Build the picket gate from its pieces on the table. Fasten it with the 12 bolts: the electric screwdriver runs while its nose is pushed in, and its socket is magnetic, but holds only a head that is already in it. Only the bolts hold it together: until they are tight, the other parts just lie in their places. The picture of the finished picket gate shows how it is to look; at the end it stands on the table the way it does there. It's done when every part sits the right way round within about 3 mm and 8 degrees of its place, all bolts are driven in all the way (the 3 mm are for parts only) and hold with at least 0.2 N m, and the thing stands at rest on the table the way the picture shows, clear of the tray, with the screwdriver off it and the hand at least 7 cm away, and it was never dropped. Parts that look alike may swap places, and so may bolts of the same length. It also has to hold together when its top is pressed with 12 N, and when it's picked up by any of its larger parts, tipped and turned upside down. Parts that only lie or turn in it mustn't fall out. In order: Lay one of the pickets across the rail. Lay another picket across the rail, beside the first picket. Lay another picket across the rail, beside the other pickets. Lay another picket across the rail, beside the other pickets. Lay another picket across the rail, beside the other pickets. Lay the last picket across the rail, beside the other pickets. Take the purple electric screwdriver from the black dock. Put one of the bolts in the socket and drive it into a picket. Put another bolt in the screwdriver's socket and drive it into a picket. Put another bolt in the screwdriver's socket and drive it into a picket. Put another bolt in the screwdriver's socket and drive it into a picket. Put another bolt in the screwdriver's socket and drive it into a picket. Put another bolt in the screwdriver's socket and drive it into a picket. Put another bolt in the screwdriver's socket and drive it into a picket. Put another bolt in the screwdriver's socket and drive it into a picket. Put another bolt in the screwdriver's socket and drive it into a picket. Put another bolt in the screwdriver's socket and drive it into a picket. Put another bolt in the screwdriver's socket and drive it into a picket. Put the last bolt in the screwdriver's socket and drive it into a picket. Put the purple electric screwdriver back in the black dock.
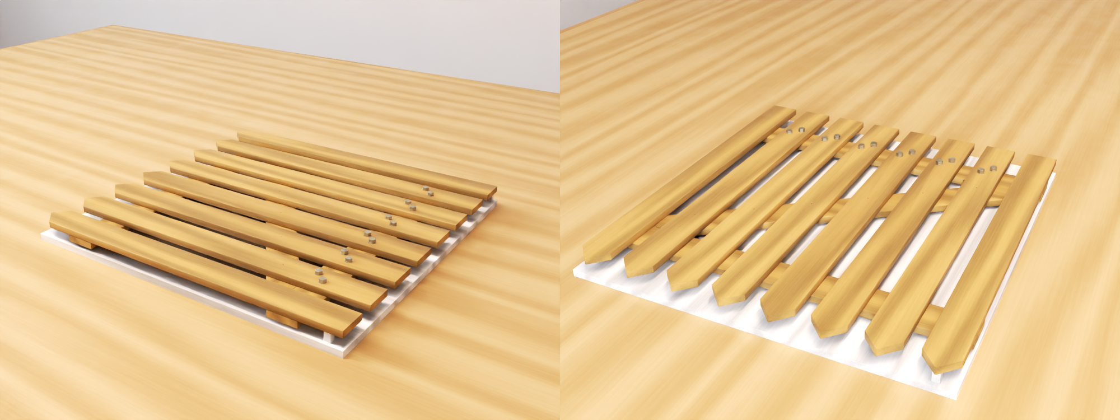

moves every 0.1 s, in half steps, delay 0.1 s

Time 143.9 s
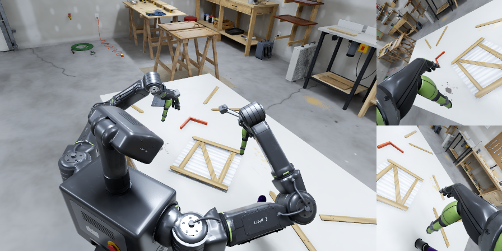C536 R563653432499600499551501586096t515488623i521606624m504606625r487607622l472604602e584651361 L487660491500600499448499415096t515512623i521394624m504394625r487393622l472396602e412656473

R498498499 L498498499
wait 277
R498494499 L498494499
R498482499e500484500 L498482499e500484500
R497464497e500466500 L498464499e500466500
R497450497e500452500 L497450497e500452500
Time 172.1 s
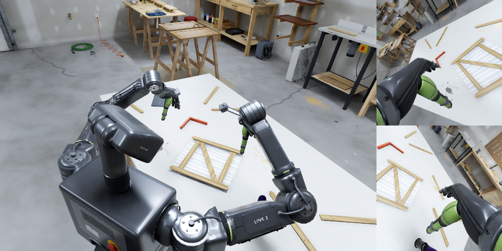C536 R563649432499600499551501586096t515488623i521606624m504606625r487607622l472604602e584648361 L487656492500600499448499415096t515512623i521394624m504394625r487393622l472396602e412652473

R498444499e500446500 L497444497e500446500
R498442499e500444500 L498442499e500444500
R498444499e500446500 L498446499e500446500
R500454497 L500454497
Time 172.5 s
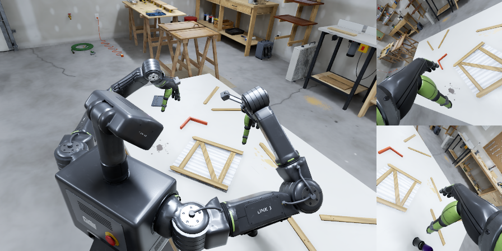C536 R563637432499600500551501586096t515488623i521606624m504606625r487607622l472604602e584636361 L487645491500600499448499415096t515512623i521394624m504394625r487393622l472396602e412640473

R498468496e500470500 L498468499e500470500
R497484497 L498486499
hold
R498502499 L497502497
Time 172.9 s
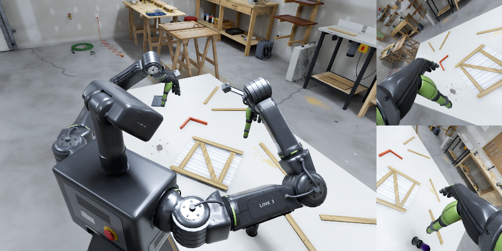C536 R563633432499600500551501586096t515488623i521606624m504606625r487607622l472604602e584631361 L487641491500600499448499415096t515512623i521394624m504394625r487393622l472396602e412636473

hold
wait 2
Lm500502500
Li498500500m500519499r500511501l500502501
Li496500500m500544485r500542494l502524507
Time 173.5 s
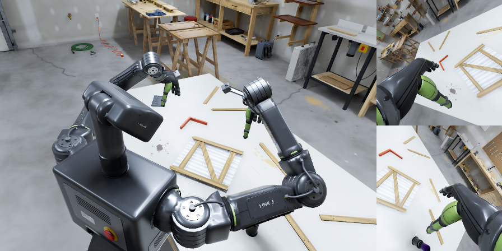C536 R563633432499600500551501586096t515488623i521606624m504606625r487607622l472604602e584632361 L487641491500600499448499415096t515512623i521394624m504400625r487396622l472396603e412636473

Li495500500m501555462r502563467l506554496
Lm502540457r503550448l507560468
Li498500500m502517470l505537455
Ll501511465
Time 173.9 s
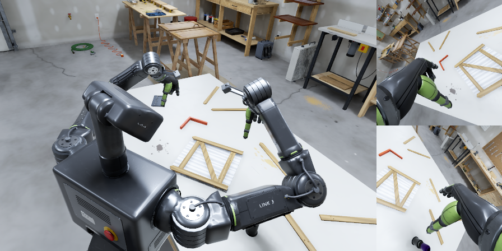C536 R563633432499600499551501586096t515488623i521606624m504606625r487607622l472604602e584632361 L487641491500600499448499414071t515512623i516396624m505455585r490460580l478459586e412636473

Lm500501494l500500486
Lm500500495r500499495l500499494
hold
Ri499500500m500490500r500497501 Lr500500498
